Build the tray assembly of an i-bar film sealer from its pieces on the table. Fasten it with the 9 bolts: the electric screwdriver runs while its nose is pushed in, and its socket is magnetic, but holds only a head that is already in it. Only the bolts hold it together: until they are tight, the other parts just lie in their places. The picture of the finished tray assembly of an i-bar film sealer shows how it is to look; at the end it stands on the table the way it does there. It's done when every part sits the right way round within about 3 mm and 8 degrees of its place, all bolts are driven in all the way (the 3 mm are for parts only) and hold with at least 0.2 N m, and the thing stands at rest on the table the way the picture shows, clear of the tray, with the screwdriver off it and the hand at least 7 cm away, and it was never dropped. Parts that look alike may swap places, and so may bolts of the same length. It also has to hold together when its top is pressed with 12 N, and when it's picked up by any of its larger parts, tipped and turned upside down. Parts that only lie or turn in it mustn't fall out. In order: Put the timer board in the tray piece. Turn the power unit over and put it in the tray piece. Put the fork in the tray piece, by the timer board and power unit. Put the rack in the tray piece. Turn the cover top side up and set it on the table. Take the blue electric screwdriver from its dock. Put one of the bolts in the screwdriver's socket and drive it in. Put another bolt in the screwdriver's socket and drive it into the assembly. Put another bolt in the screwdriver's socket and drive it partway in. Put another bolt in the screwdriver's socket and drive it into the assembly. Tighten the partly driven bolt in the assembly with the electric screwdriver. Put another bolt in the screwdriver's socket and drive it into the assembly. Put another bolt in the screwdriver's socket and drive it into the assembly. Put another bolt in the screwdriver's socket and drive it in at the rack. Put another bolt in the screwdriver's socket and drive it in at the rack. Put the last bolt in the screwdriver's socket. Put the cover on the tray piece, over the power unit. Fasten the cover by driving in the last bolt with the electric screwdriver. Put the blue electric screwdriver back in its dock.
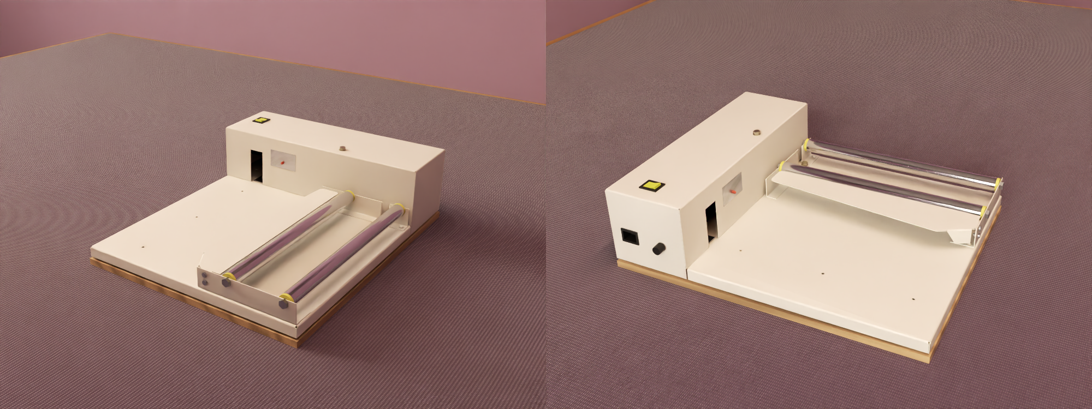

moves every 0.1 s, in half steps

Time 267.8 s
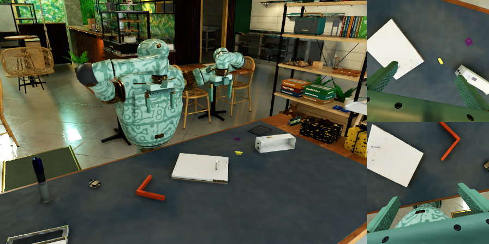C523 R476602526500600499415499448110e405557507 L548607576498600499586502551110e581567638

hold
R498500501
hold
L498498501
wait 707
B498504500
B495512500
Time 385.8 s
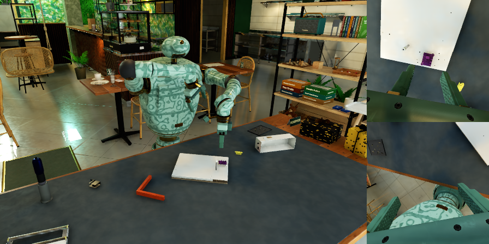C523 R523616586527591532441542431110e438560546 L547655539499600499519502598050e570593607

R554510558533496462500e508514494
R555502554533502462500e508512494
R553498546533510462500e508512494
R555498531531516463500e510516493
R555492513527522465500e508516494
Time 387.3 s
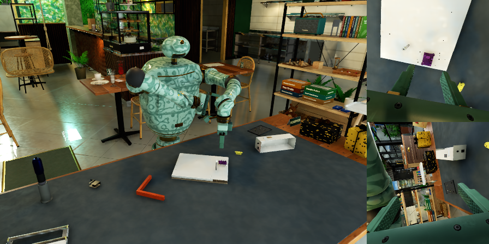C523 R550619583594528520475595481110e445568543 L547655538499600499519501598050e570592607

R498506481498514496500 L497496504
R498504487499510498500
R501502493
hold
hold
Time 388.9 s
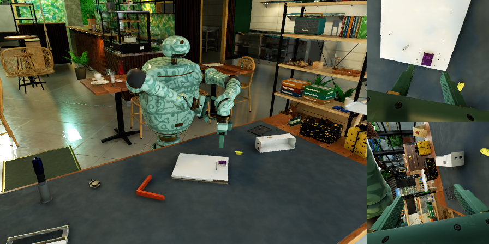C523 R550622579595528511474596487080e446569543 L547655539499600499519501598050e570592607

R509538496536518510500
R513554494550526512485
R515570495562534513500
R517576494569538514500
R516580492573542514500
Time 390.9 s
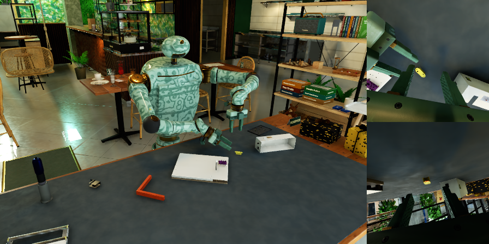C523 R566677574585550481522500598055e460630551 L575658588498600499593502537050e610597650

L543506571502542499500
L535504554502534499500
L524502535502522499500
L515500522500514500500
hold
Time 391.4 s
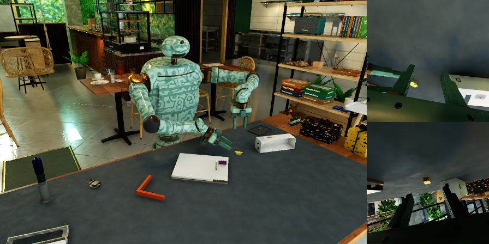C523 R566677574585550481522500598055e460630551 L583659600498600499599502511050e614599665

hold
hold
hold
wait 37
R503500501500500500497
R504504500
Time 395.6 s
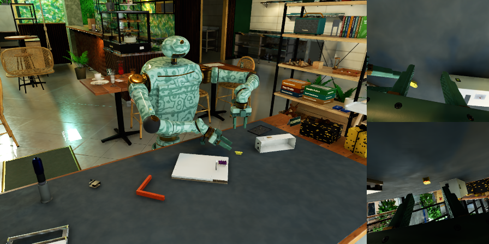C523 R566677574585550481522500598052e460630551 L583659601498600499599502510050e614599665

R510508497500502500490
R518512496
R524516495500500500490
R528520493500500500500
R531518494500502500494
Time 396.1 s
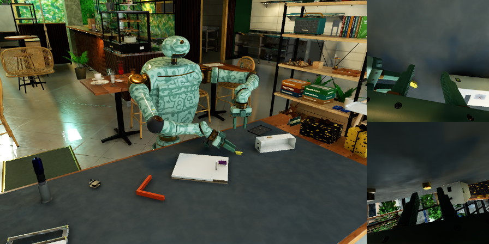C523 R571681572584550480523500597034e464632553 L584659601498600499599502510050e614599665

R529516495
R524514495
R518510496
R512506497
R506502499
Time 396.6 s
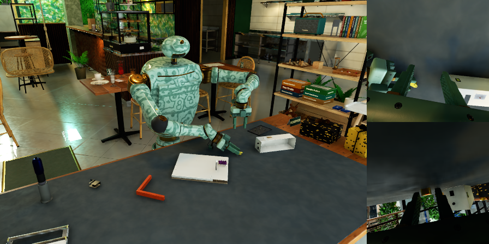C523 R578684571584550480523500597028e469633557 L584659601498600499599502510050e614599665

R504502498500500500503
R502500499
hold
R499498503499500498491
hold
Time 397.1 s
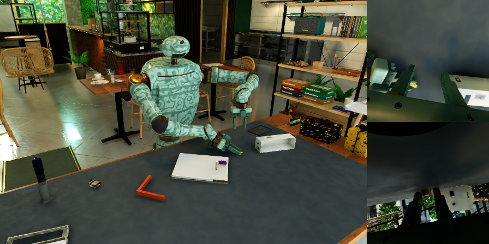C523 R578685571584549480523500597022e470633557 L583659601498600499599502510050e614599665

R498498501500500500500
hold
hold
hold
R500500500500500500495
hold
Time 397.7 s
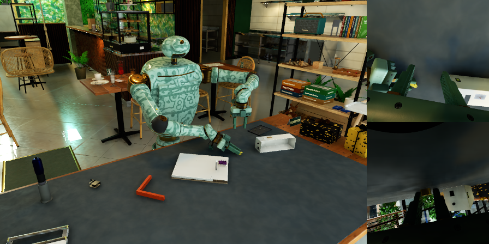C523 R578685571584550480523500597021e470633557 L584659601498600499599502510050e614599665

hold
hold
R498498501500500500495
hold
R500498500500500500493
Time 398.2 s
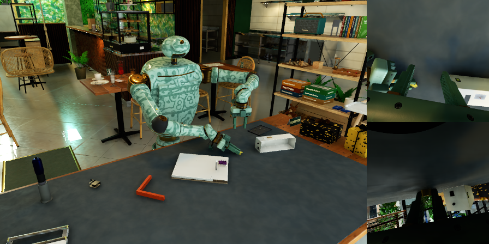C523 R578685571584550480523500597015e470633557 L583659601498600499599502510050e614599665

R500498500500500500493
R498498501500500500493
R498496501
R498488501
R500480500
R500470500
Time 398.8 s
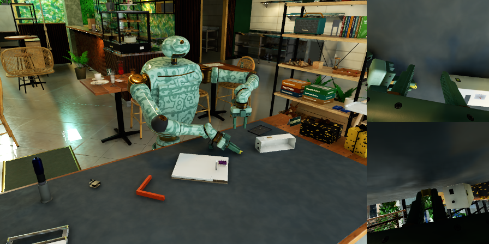C523 R578682571584550480523500597014e470632556 L583659601498600499599502510050e614599665

R499460503
R498454501
R500452500
R502460499
R502472499
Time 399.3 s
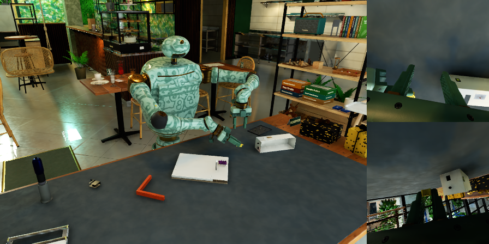C523 R578672571584550480523500597014e470625553 L583659601498600499599502510050e614599665

R500484500
hold
hold
hold
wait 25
R495498503506502499500 L493498499499498503500
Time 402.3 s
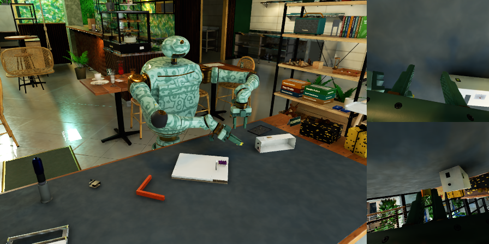C523 R578670571584550480523500597014e470624552 L583659601498600499599502510050e614599665

R489496501514504498500 L487496495495498507503
R478492500529506495500 L474492488488496512500
R467488500542510495500 L463488482481492520496
R455486499557514495500 L447484477475490527500
R449484500568518494500 L437480475472488533500
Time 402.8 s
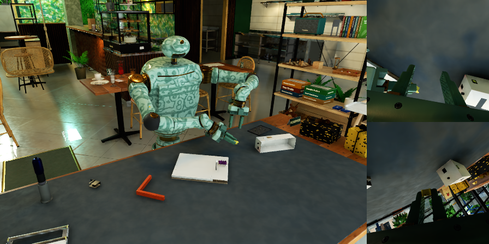C523 R571668571585552489530469590014e461626549 L575657597484598486597518514049e614602669

R445482500576520497500 L430476469469488537500
R443480501578520500500 L429474467468488540500
R441480502577520503500 L429474467469488542500
R442480499577520508500 L430474469470488543500
R442480499576520510500e440482482 L431474471472490542500
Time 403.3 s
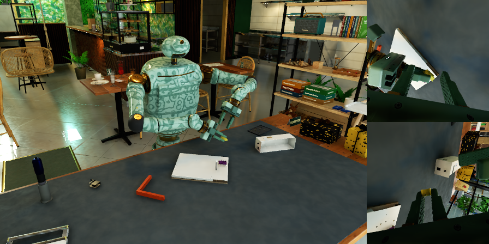C523 R554662572584553512546419536014e443626544 L555650587453576456580558514049e614608675

R443478501578520514500 L431472471471490541500
R443480501578520518500 L433476470474492539500
R441478497575520522500 L439482469478494533500
R439480498574520525500 L451494472484494523500
R441480497572518525500 L460502477490496516500
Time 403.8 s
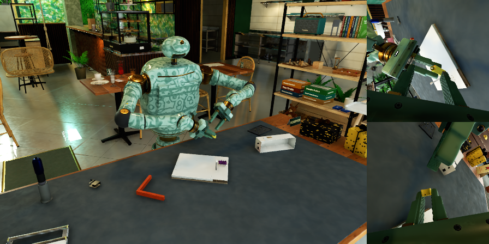C523 R539656572579552533561428468014e428618540 L539647579438552441560580506049e612618674

R448480498563516525500 L473506484494498510500
R456482501553512523500 L486506489497500504500
R468488502539508517500 L493504495
R478492500526506512500
R489496501512502507500
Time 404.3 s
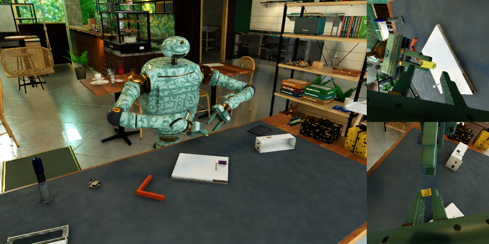C523 R530652571574550544566456439014e419616541 L536648577437549440558581505049e610621671

hold
R500498500500500500500
hold
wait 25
L500498500500500500503
L496500497
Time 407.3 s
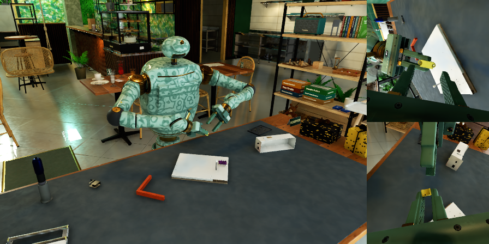C523 R530651571574550545566456439014e419616541 L536648577437549440558581505052e611621671

L493504495500500500493
L487508491498500501500
L482510486498498501497
L479512484
L477514484
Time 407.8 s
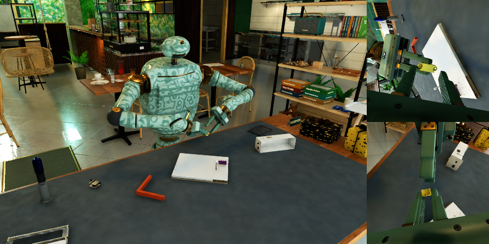C523 R530651571574550545566456439014e419616541 L533650574437548439558582505043e609624666

L482512486
L489508490
L493504495498500501500
L496502497
hold
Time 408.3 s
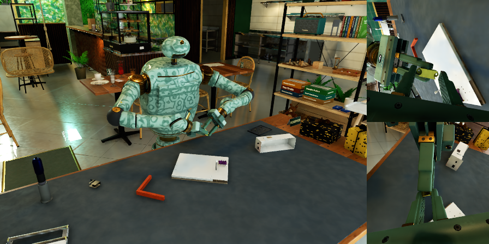C523 R530651571574550545566456439014e419616541 L530652571437547439557582504043e607627663

hold
L498500501500500500460
L498500501500500500460
L501500502500500500469
hold
hold
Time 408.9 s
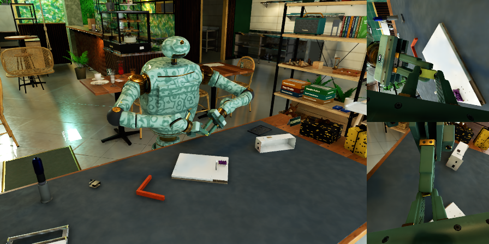C523 R530651571574550545566456439014e419616541 L530652571437547439557582504030e607627663

hold
hold
hold
hold
L498498501
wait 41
R501500502500500500514
R501500502500500500510
hold
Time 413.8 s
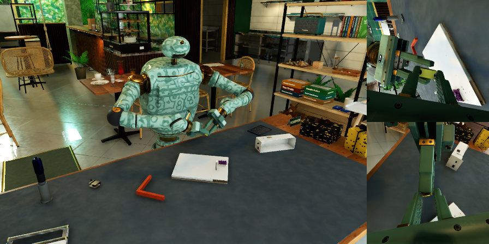C523 R530651571574550545566457439024e419616541 L530652571437547439557582504030e607627663

hold
R498498501
R496498500
R492496497
R483490493500500500505
R473482486
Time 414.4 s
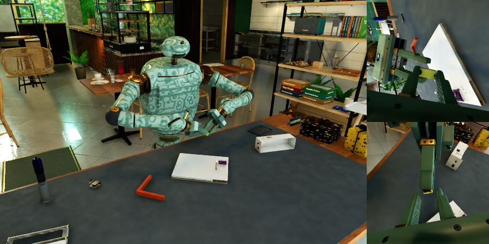C523 R527650570574550545566456439029e417615541 L530652571437547439557582504030e607627663

R466474481 L501500497497504493500
R462474476 L504502494491508486500
R468478480 L507506486484518472500
R478484486 L508510480475528457500
R488490493500500500504 L511512472467538445500
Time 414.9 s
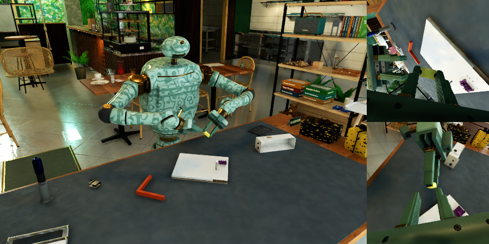C523 R520645565574550545566456439029e408613543 L532654568440554441575564482030e607625659

L514514469465544437500
R499500503500498500497 L514514469464548433500
L516514468464552433500
L516512468466554434500
R500498500 L517512470469556435500
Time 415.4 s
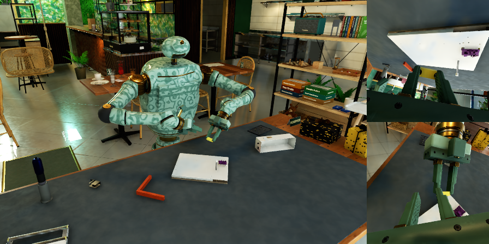C523 R519645565574550545566457439030e408613543 L536659559450569448574502432030e605620648

L516514468470560437500
L514514469472562438500
L514512469475564439500
L516514468476566441500e481474456
L516514468480568443500
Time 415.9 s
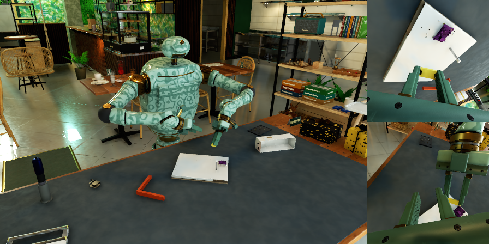C523 R519645565574550545566457439030e408612543 L540662550462581455519459411030e601615637

L516514468481570442500
L517514470482572444500
L514512469486572447500
L514512469488576448500
L514510469492576451500
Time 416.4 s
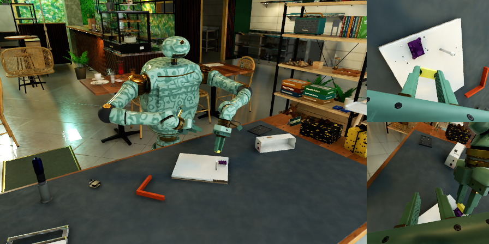C523 R519645565574550545566457439030e408612543 L545666541478590463440458432030e593611625

L514510469493578452500
L514510469495578453500
L517512470497576457500
L516516473501574460500
L514520478502562468500
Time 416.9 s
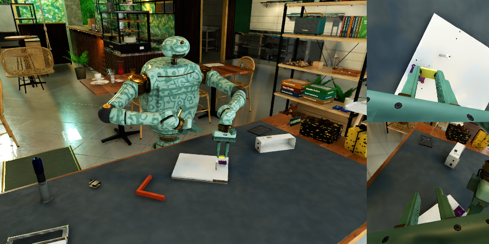C523 R519645565574550545566457439030e408612543 L548670532494596473400493500030e582610616

L509522482502546477500
L504520489500528487500
L500516496499514494500
L500510500
hold
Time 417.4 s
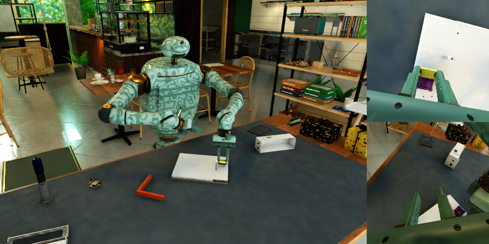C523 R519645565574550545566457439030e408612543 L549674530497597474402502518030e577613613

hold
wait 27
L501500502
L501504502502500499500
L500508500
L500514500502500499500
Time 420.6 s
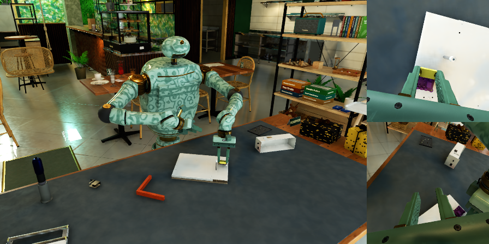C523 R519645565574550545566457439030e408612543 L549676530497597475402502518030e576613612

L499516503
L501518502502500499500
L503516501
L500512500
L500508500
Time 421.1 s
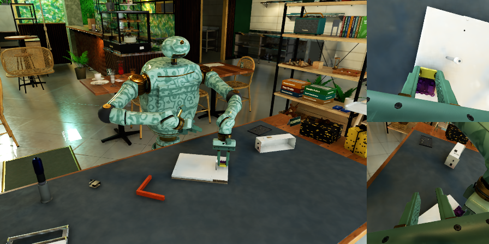C523 R519645565574550545566457439030e408612543 L550680530498597476402502518030e575615612

L499504503
L499502503
hold
hold
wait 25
L500498500500500500514
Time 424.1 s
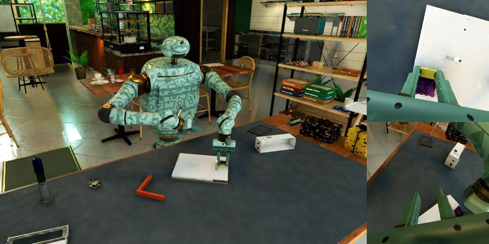C523 R519645565574550545566457439030e408612543 L549681530498597476402502518030e574616612

L500498500500500500508
hold
L499496503
L499492503
L502484504
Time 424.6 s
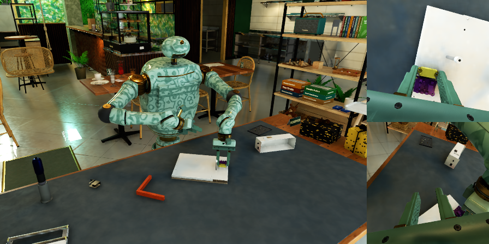C523 R519645565574550545566457439030e408612543 L550680530498597476402502518038e575616612

L501476506500500500503
L500462509e517472503
L501448511500500500505
L502436513
L501430511500500500503
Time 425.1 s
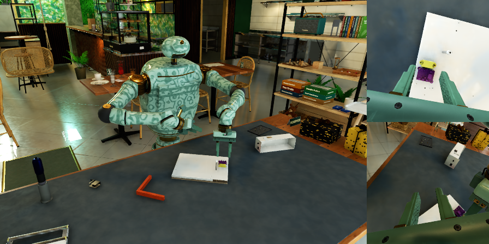C523 R519645565574550545566457439030e408612543 L550667532498597476402502518049e580609613

L499434507
L500446504
L499460503
L499472503
hold
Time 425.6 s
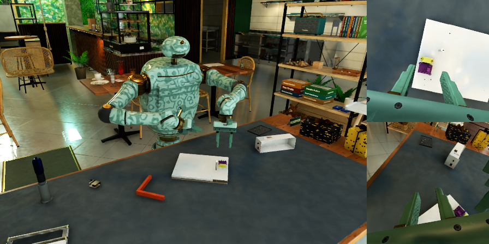C523 R519645565574550545566457439030e408612543 L550656533498597476402502518049e582602614

L500494500
hold
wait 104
R498496501
R500488500
R501476502
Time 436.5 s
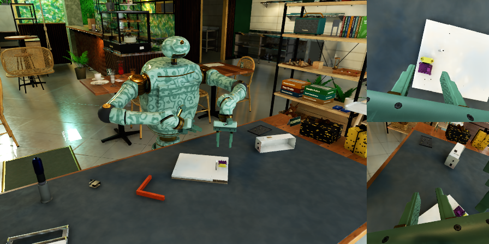C523 R519644564574550545566457439030e408612543 L550655533498597476402502518049e582602614

R501458502
R499440503
R498424501e497460495
R498420501
R498432501
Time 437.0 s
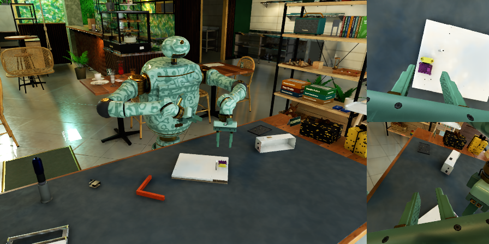C523 R519629565574550545566456439030e407604542 L550655533498597476402502518049e581602614

R498450501
R498468501
R499482503
hold
hold
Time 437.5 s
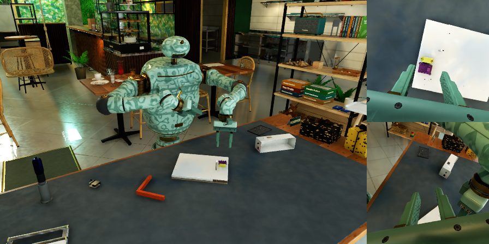C523 R519620565574550545566457439030e408601541 L550655533498597476402502518049e581602614

hold
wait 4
B500499500
B500496500
B500491500
B500486500
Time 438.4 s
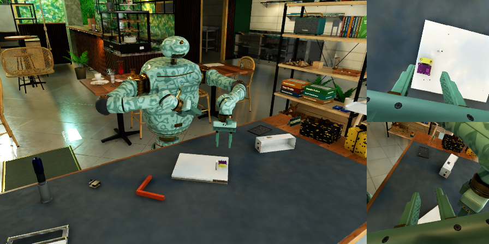C523 R518620564574550545566457439030e406601540 L549655532498597476402502518049e580602613

B500480500
B500475500
B500470500
B500466500
B500462501
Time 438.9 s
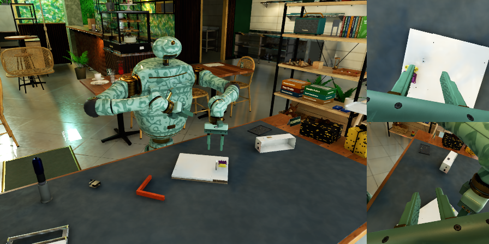C523 R505620557574550545566457439030e394601533 L536655525498597476402502518049e568602606

B500457501
B500454500
B500450500
B500447500
B500443500
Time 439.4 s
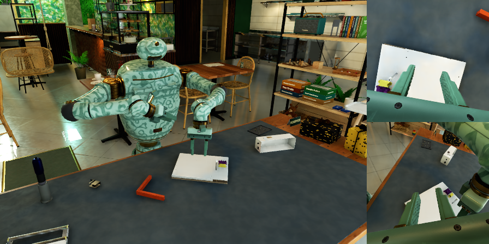C523 R484620543574550545566457439030e372601520 L515655512498597476402502518049e546602593

B500442500
B500439501
B500438501
B500435501
B500435500
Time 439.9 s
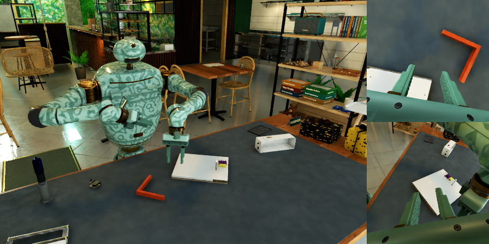C523 R459620528574550545567457439030e345601503 L490655497498597476402502518049e518602576

B500434500
B500435500
B500436501
B499436500
B499437500
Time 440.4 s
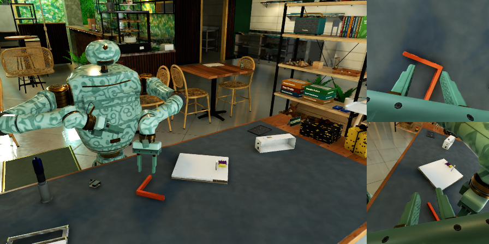C523 R426620509574550545567457439030e315601485 L458655477498597476402502517049e488602558

B500439500
B500442500
B500443501
B500447501
R501498502 B500449500
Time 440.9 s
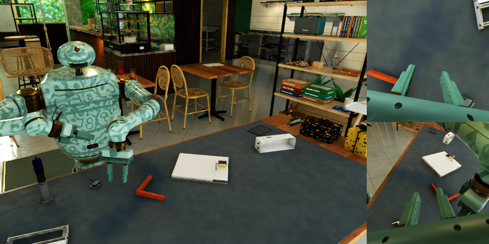C523 R400620493574550546567457440030e289601469 L431655461498597476402502517049e462602542

B500453500
B500458500
B500462500
B500465500
B500470500
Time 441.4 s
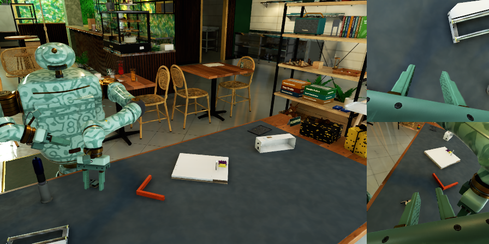C523 R383620482574550546567457440030e270601457 L414655451498597476402502517049e443602531

B500475500
B500481501
B500486501
B500491500
B500496500
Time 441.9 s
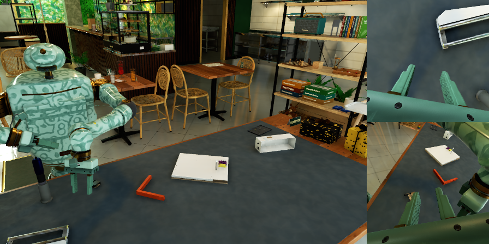C523 R373620476574550546567457440030e262601452 L404655445498597476402502517049e435602526

hold
hold
hold
hold
hold
